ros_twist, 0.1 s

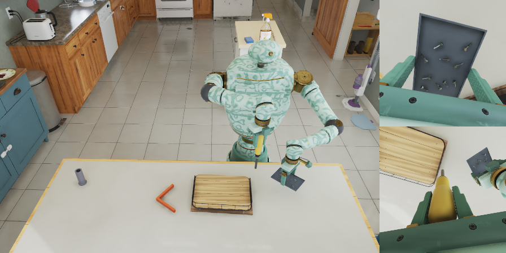R 527 -38 364, -1 -1 -100, -49 87 0, 34. L 488 142 97, 1 1 -100, 77 -64 0, 96. Base. Camera 1642 -247 1305, -79 -8 -60, -7 100 -4

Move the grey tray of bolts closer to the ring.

right_twist: {linear: {x: 0.031, y: 0.161, z: -0.017}, angular: {x: 0.00, y: 0.01, z: 0.86}}
right_gripper: {position: 0.000}
left_twist: {linear: {x: -0.147, y: -0.105, z: -0.097}, angular: {x: 0.00, y: 0.00, z: 0.00}}
left_gripper: {position: 0.086}
cmd_vel: {linear: {x: 0.000, y: 0.000}, angular: {z: 0.00}}
